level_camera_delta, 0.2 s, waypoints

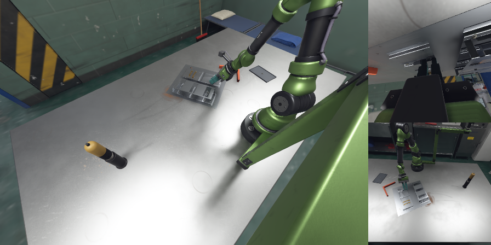R 175 502 611, -50 81 30, -53 -1 -85, 13. Camera 531, 0 85 52, 100 0 0

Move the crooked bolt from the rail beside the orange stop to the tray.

R500502501501500499497
